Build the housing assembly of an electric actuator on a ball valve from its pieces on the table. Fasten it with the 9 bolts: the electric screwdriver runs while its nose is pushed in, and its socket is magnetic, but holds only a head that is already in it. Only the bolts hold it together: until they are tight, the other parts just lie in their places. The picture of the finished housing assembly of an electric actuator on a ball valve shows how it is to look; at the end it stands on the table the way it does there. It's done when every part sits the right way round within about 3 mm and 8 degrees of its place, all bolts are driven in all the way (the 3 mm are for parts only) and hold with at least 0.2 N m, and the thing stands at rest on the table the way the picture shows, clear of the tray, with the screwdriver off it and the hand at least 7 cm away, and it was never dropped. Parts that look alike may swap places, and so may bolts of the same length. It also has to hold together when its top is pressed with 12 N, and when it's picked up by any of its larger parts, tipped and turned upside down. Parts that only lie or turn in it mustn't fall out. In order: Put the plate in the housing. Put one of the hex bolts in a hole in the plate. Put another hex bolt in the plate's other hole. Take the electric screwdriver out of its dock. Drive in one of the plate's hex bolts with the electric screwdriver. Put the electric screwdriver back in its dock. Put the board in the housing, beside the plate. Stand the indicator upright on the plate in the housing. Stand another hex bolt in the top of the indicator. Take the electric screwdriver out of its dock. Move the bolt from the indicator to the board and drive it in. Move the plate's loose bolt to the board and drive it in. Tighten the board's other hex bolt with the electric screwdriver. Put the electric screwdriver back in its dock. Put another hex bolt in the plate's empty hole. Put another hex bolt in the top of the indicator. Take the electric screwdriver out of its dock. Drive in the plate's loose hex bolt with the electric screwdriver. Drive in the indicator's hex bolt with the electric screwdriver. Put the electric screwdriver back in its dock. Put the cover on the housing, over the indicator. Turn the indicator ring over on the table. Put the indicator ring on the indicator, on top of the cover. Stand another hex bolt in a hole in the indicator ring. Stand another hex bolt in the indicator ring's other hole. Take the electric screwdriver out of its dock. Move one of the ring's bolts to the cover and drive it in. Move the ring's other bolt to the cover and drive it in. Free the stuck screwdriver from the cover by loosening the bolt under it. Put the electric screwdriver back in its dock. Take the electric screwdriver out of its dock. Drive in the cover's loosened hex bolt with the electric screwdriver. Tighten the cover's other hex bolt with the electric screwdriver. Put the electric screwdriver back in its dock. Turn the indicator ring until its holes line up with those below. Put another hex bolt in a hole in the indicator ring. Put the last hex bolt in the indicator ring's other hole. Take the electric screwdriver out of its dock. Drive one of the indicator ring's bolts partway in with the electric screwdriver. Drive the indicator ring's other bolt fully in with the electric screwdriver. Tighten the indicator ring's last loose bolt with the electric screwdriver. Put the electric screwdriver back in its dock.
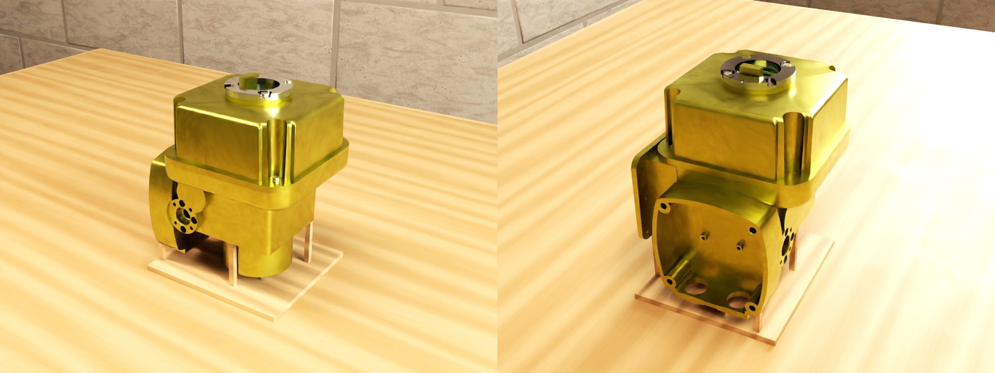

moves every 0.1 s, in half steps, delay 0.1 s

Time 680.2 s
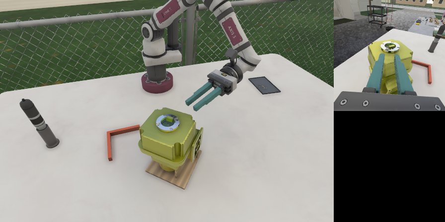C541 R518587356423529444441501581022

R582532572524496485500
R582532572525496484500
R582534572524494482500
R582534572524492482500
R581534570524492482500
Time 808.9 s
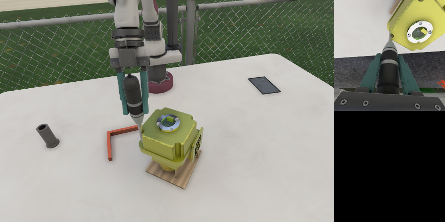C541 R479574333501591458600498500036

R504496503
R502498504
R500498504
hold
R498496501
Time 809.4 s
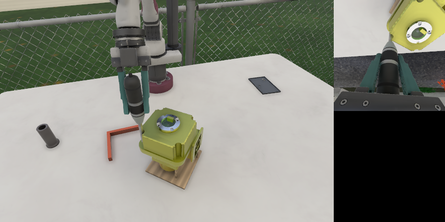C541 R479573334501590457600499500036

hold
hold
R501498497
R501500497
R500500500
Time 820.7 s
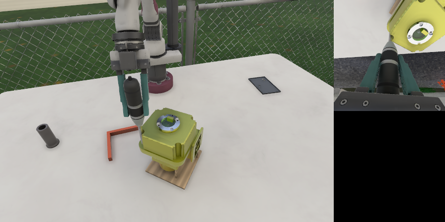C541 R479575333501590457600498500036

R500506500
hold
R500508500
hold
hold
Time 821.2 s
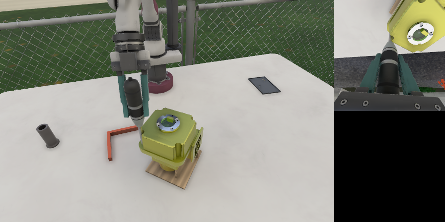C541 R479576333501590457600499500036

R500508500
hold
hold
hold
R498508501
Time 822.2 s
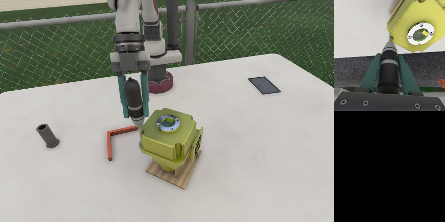C541 R479576333502590456600498500036

R498510501
hold
hold
hold
R501510502
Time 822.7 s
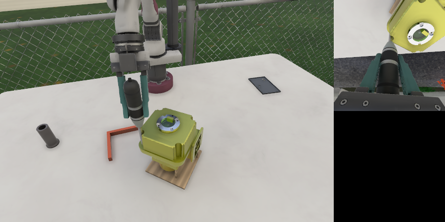C541 R479576333502590457600498500036

hold
hold
hold
hold
hold
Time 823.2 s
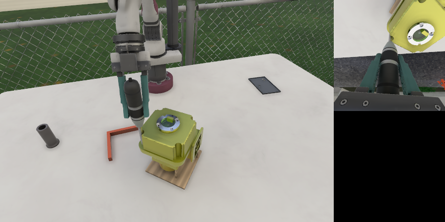C541 R479576333501590456600499500036

hold
R498512501
hold
R500498500500500500500
hold
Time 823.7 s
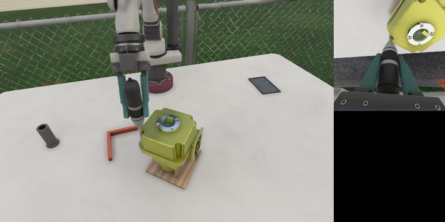C541 R479576333502590456600498500036

hold
hold
hold
hold
hold
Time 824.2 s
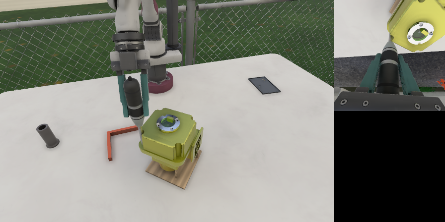C541 R479575333501590456600498500036

R498506501503500501500
hold
R499508503503500501500
R499508503
R499508503
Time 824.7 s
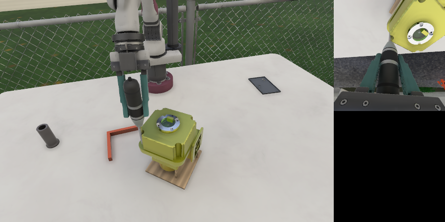C541 R479576333502590457600498500036

R499510503
hold
R499510503
R499510503
R498512501
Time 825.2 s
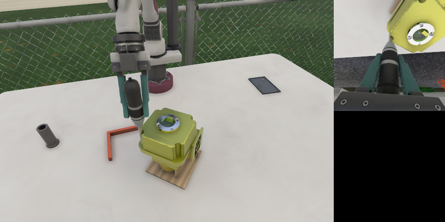C541 R479576333501590456600498500036

hold
hold
hold
hold
hold
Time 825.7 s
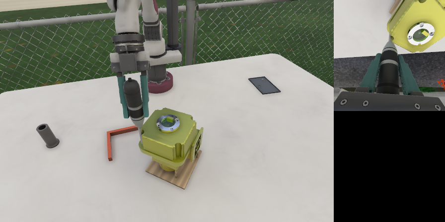C541 R479576333502590457600498500036

hold
hold
hold
hold
hold
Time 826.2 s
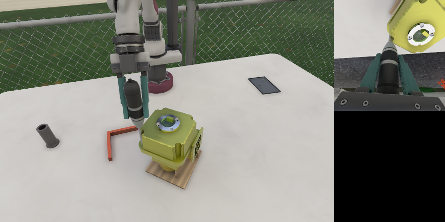C541 R479577333502590457600498500036

hold
hold
hold
hold
hold
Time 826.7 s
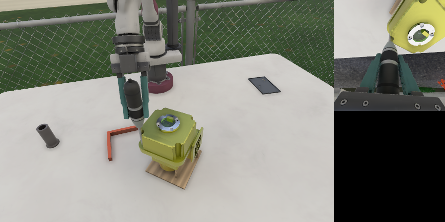C541 R479577333502590457600498500036

R501508502
hold
hold
R500508500
hold
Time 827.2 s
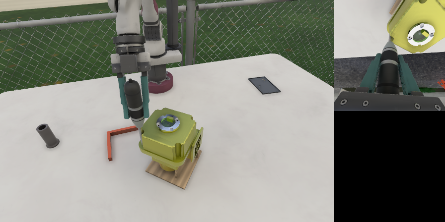C541 R479577333501590457600499500036

R498508501
hold
hold
hold
hold
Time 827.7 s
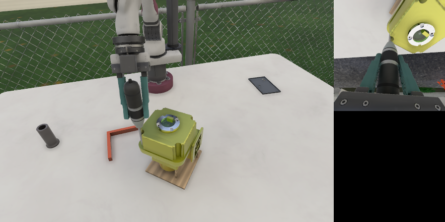C541 R479577333502590457600498500036

R498510501
hold
hold
hold
R498510501
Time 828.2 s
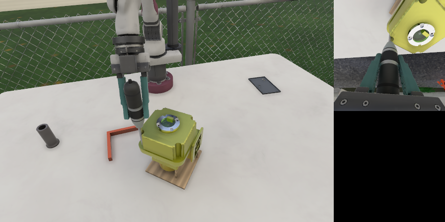C541 R479577333502590457600498500036

hold
hold
hold
hold
hold
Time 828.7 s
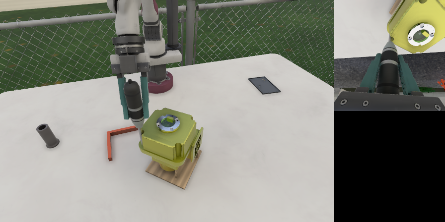C541 R479577333502590457600498500036

hold
R499510503
hold
hold
hold
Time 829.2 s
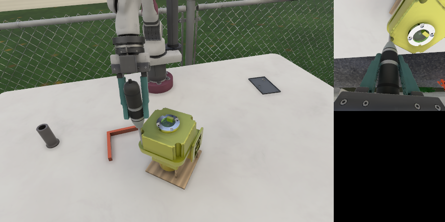C541 R479577333502590457600498500036

hold
hold
hold
R500510500
hold
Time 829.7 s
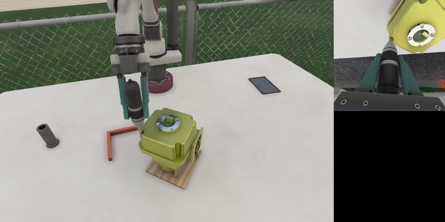C541 R479577333502590457600498500036

hold
hold
hold
hold
hold
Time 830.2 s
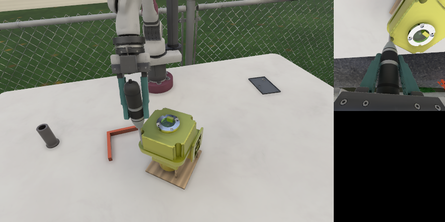C541 R479577333502590457600498500036

hold
hold
hold
hold
hold
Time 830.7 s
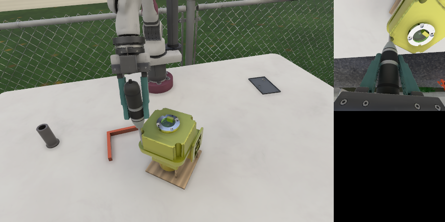C541 R479577333502590457600498500036

hold
hold
hold
R499508503
R499504503503500501500
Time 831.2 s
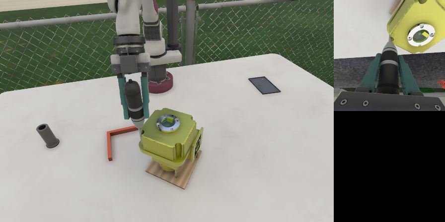C541 R479577333502590457600498500036

R499502503
R501500502
R500500500
R500498500
R500496500
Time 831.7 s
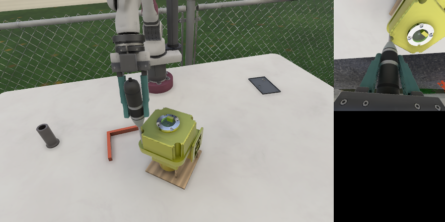C541 R479576334501591458600498500036

R499494498
R499490498
R497488499
hold
hold
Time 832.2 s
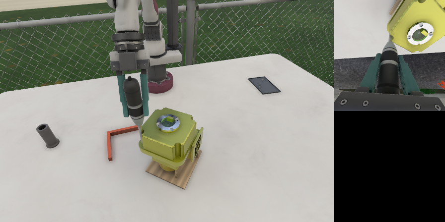C541 R479575334502591458600498500036

hold
hold
R500500500
R500504500
R500506500
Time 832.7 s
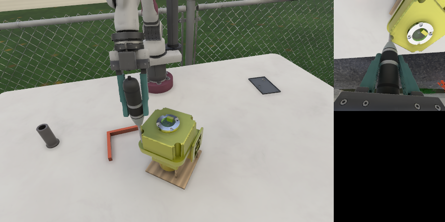C541 R479575334501591458600498500036

R500504500
R500502500
R500502500
R500504500
hold
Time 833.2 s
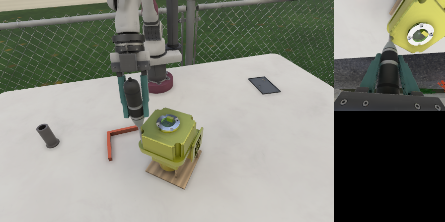C541 R479576333501591458600499500036

R500504500
R500506500
hold
hold
R498506501
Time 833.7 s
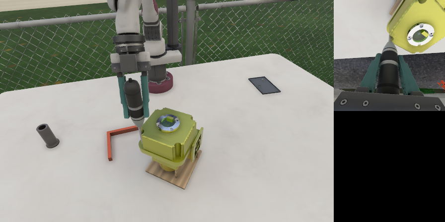C541 R479576333501591458600498500036

hold
hold
R498506501
hold
hold
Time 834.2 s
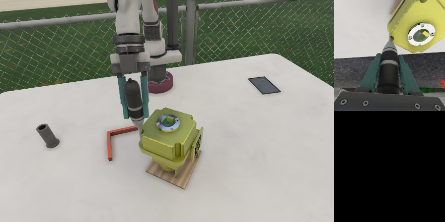C541 R479577333501590457600499500036

R501508502
hold
hold
hold
R500506500
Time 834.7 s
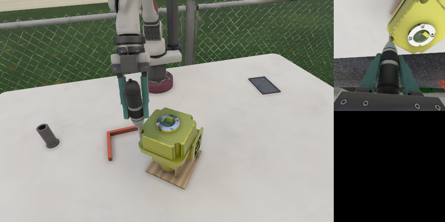C541 R479577334501591458600500501036

R497508499
hold
hold
hold
hold
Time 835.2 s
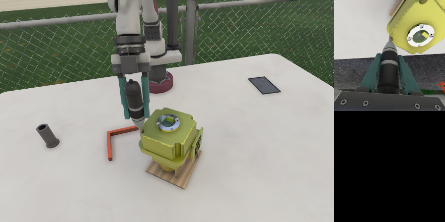C541 R479577333503591458600497501036

hold
hold
R499508498
hold
hold
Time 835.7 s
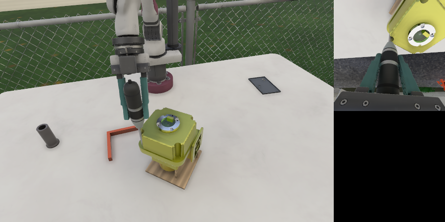C541 R479577334500590457600500501036

R500508500
hold
hold
hold
R497508499
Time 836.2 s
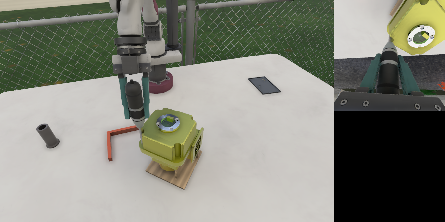C541 R479578333502591458600498501036

hold
R496506500
hold
hold
hold
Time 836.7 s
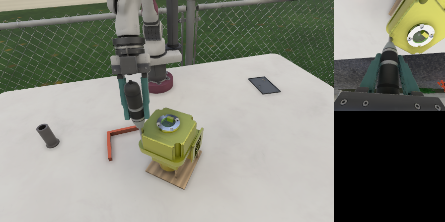C541 R479578333502591458600498500036

hold
hold
hold
hold
hold
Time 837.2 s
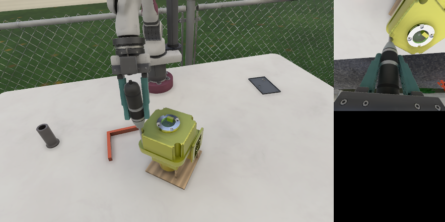C541 R479578333502591458600498500036

hold
hold
hold
hold
hold
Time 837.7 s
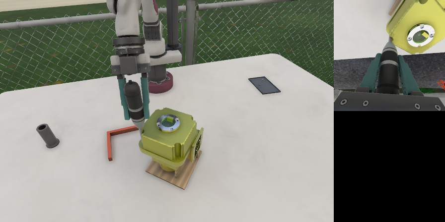C541 R479578333502591458600498500036

hold
hold
hold
hold
hold
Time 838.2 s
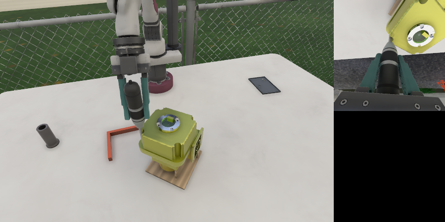C541 R479578333502591458600498500036

hold
hold
hold
hold
hold
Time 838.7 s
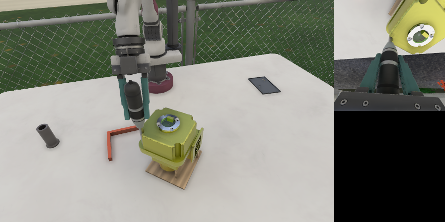C541 R479578333502591458600498500036

hold
hold
hold
hold
hold
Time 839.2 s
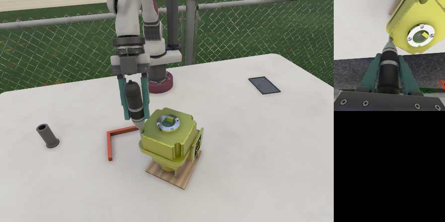C541 R479578333502591458600498500036

hold
hold
hold
hold
hold
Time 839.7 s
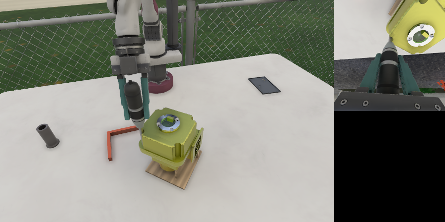C541 R479578333502591458600498500036

hold
hold
hold
hold
hold
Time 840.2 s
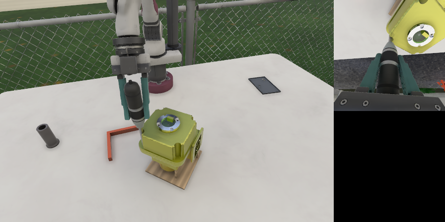C541 R479578333502591458600498500036

hold
hold
hold
hold
hold
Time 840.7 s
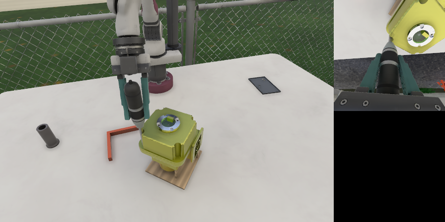C541 R479578333502591458600498500036

hold
hold
hold
hold
hold
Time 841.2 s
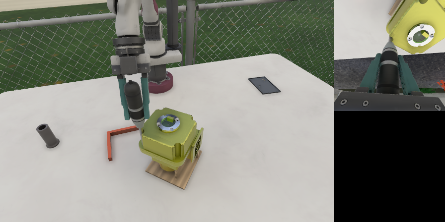C541 R479578333502591458600498500036

hold
hold
hold
hold
hold
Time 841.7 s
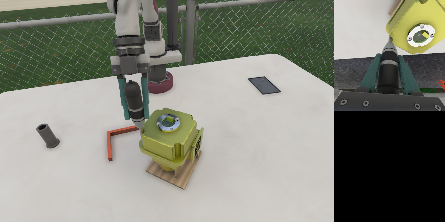C541 R479578333502591458600498500036

hold
hold
hold
hold
hold
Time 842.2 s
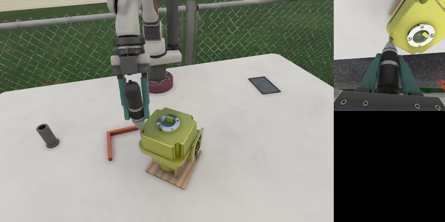C541 R479578333502591458600498500036

hold
hold
hold
hold
hold
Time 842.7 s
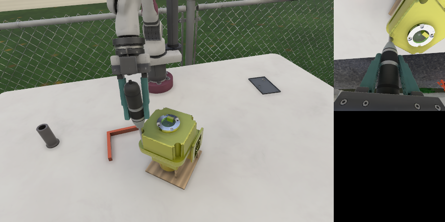C541 R479578333502591458600497500036

hold
hold
hold
hold
hold
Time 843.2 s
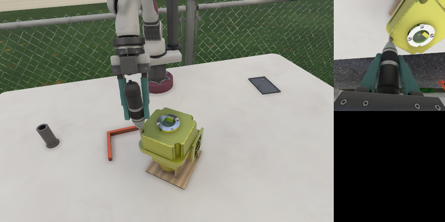C541 R479578333502591458600498500036

hold
hold
hold
hold
hold
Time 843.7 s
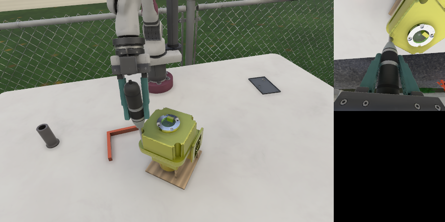C541 R479578333502591458600498500036

hold
hold
hold
hold
hold
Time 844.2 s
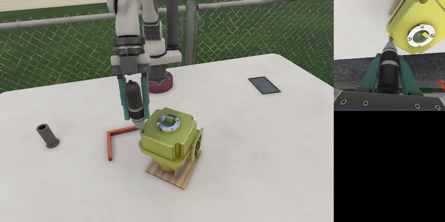C541 R479578333502591458600498500036

hold
hold
hold
hold
hold
